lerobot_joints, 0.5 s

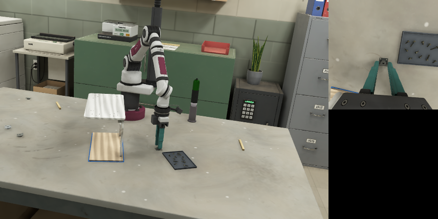R joints -33 47 96 -11 43 82, 361 237 24, 0 -1 -100, 86 51 -1, 26. Camera 1778 473 669, -94 -15 -32, -19 98 9
{"j1.pos": -33.4, "j2.pos": 47.1, "j3.pos": 95.9, "j4.pos": -11.4, "j5.pos": 43.2, "j6.pos": 82.3, "grip.pos": 32}

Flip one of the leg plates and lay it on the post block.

{"j1.pos": -33.6, "j2.pos": 48.2, "j3.pos": 95.6, "j4.pos": -11.1, "j5.pos": 42.3, "j6.pos": 82.8, "grip.pos": 16}
